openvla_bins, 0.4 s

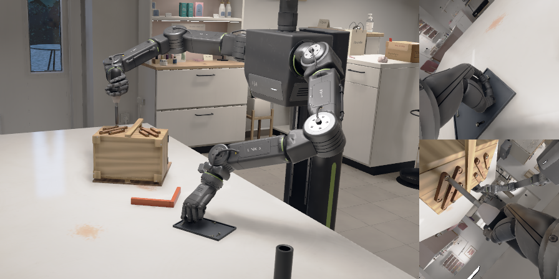R -337 -158 1816, -41 38 -83, 90 28 -32, 0, tips 13 38 102, 17 47 104, 5 28 97, -11 39 103, -24 40 91. L -45 237 1516, -4 97 26, 71 -16 69, 0, tips 15 -35 89, 16 -46 91, 5 -37 53, -9 -35 47, -18 -35 43. Base. Camera 622, 4 -97 -26

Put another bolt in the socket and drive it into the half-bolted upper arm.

128 128 128 128 128 128 0 128 128 128 128 128 128 128 128 128 128 128 128 128 128 128 129 120 126 128 128 128 0 128 128 128 128 129 128 128 128 128 128 128 128 128 128 128 128 128 128
